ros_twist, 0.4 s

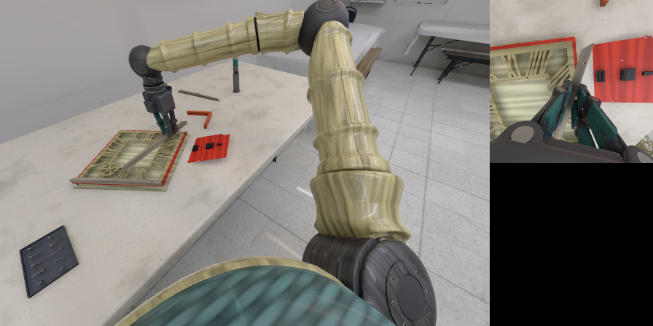R 750 -165 867, -1 0 -100, -88 -47 1, 12. Base. Head -37 45. Camera 116 -49 1264, 57 -42 -71, -60 -80 0

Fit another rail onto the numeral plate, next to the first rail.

twist: {linear: {x: -0.001, y: -0.045, z: -0.004}, angular: {x: 0.00, y: -0.01, z: 0.71}}
gripper: {position: 0.000}
cmd_vel: {linear: {x: 0.000, y: 0.000}, angular: {z: 0.000}}
head: {pan: 0.00, tilt: 0.00}
